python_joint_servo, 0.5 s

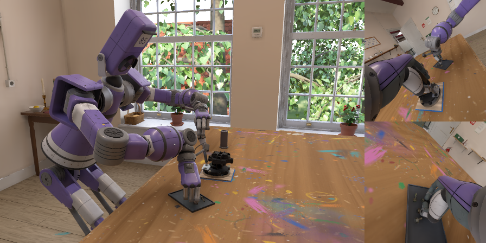R joints 103 39 -87 104 43 -107 125, 536 -202 761, 0 1 -100, 45 -89 -1, 0, tips 18 36 106, 19 58 108, 6 44 74, -10 40 66. L joints 83 69 -52 123 102 -40 -23, 465 114 903, 14 -38 -91, -42 81 -40, 20, tips 16 -28 125, 24 -60 125, 8 -66 124, -10 -44 56. Torso joints 317. Base. Camera 816 -1069 1256, -34 91 -22, 94 34 -1
right.servo_j([1.802, 0.676, -1.514, 1.809, 0.748, -1.870, 2.188])
right.gripper.move(0.000)
right.move_thumb(0.018, 0.036, 0.106)
right.move_index(0.019, 0.058, 0.108)
right.move_middle(0.006, 0.044, 0.074)
right.move_ring(-0.010, 0.040, 0.066)
left.servo_j([1.455, 1.208, -0.911, 2.149, 1.781, -0.691, -0.410])
left.gripper.move(0.020)
left.move_thumb(0.016, -0.028, 0.125)
left.move_index(0.024, -0.060, 0.125)
left.move_middle(0.008, -0.066, 0.124)
left.move_ring(-0.010, -0.044, 0.056)
torso.move(0.317)
base.move(0.000, 0.000, 0.000)

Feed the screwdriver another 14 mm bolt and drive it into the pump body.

right.servo_j([1.803, 0.688, -1.512, 1.780, 0.742, -1.841, 2.157])
right.move_index(0.019, 0.057, 0.107)
right.move_middle(0.006, 0.043, 0.074)
right.move_ring(-0.010, 0.040, 0.065)
left.servo_j([1.580, 1.106, -0.953, 2.104, 1.676, -0.868, -0.226])
left.gripper.move(0.002)
left.move_thumb(0.017, -0.061, 0.111)
left.move_index(0.022, -0.056, 0.123)
left.move_middle(0.005, -0.044, 0.114)
left.move_ring(-0.010, -0.043, 0.056)
